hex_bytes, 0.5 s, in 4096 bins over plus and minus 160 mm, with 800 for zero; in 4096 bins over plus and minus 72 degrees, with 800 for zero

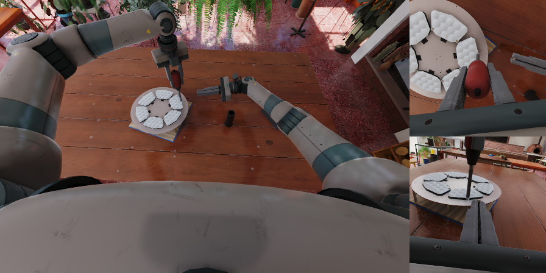R -30 616 558, -98 17 -4, -4 0 100, 2. L -131 514 527, 0 100 0, 89 0 45, 36. Base. Camera 712, 0 90 43, 100 0 0

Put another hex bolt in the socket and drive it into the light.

7FC804802800800800FFF80087F65E800800800FF9800800800
